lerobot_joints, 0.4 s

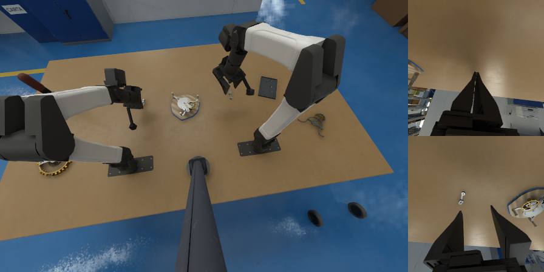R joints 20 1 105 62 88 -8, 326 -203 111, 18 10 -98, -48 88 0, 60. L joints 8 -10 141 15 87 -5, 356 251 23, 55 -14 -83, 24 97 0, 3. Camera -103 -9 621, 38 -6 -92, -15 -99 0
{"right_j1.pos": 20.3, "right_j2.pos": 0.8, "right_j3.pos": 105.2, "right_j4.pos": 62.2, "right_j5.pos": 88.4, "right_j6.pos": -8.4, "right_grip.pos": 80, "left_j1.pos": 8.1, "left_j2.pos": -9.9, "left_j3.pos": 141.0, "left_j4.pos": 14.8, "left_j5.pos": 86.6, "left_j6.pos": -4.6, "left_grip.pos": 4}

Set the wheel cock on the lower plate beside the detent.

{"right_j1.pos": 20.3, "right_j2.pos": 0.8, "right_j3.pos": 105.2, "right_j4.pos": 62.2, "right_j5.pos": 88.3, "right_j6.pos": -8.4, "right_grip.pos": 71, "left_j1.pos": 10.4, "left_j2.pos": -8.6, "left_j3.pos": 131.8, "left_j4.pos": 19.6, "left_j5.pos": 80.3, "left_j6.pos": 1.8, "left_grip.pos": 0}
